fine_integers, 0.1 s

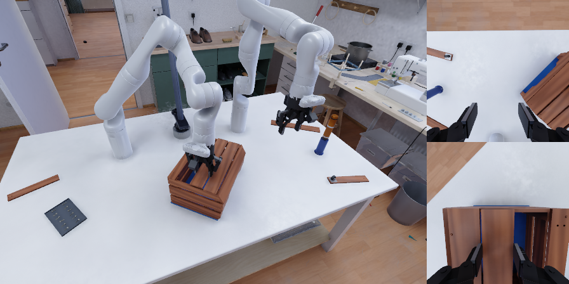R 472 -32 185, 1 -2 -100, -68 -74 1, 48. L 480 319 302, 0 0 -100, -1 -100 0, 66. Camera 1016 -216 807, -71 29 -64, 36 93 3
47226,-3155,18540,29109,-11360,319,4843,47982,31878,30232,31377,-190,32,6560

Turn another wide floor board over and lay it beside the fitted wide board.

47233,-3153,18552,29104,-11365,333,6261,47984,31875,30235,31377,-192,27,6561
